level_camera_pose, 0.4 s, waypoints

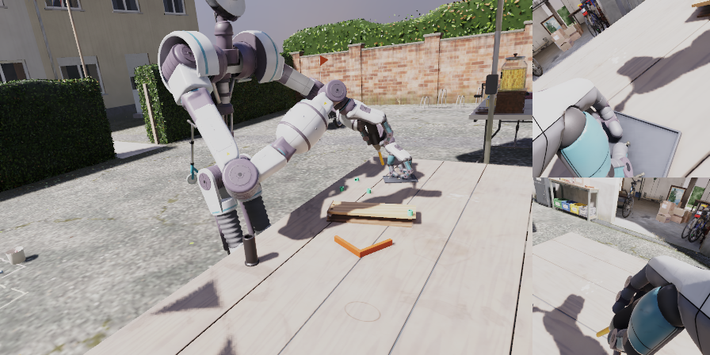R 378 314 1291, 22 93 30, 88 -6 -46, 25, tips 23 36 153, 34 79 153, 8 82 153. L 582 584 1596, -1 100 -7, -64 5 77, 2, tips 24 -42 133, 27 -74 135, 9 -55 92. Base. Camera 1352, -3 31 95, 99 11 0
R595579573522593530588494454025t500500500i500500500m500500500 L646646649499600493436505577002t500500500i500500500m500500500 B500500500

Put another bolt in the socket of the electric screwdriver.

R595578573522593530589494454009t501526491i498489496m500486494 L645647649499600493436505577002
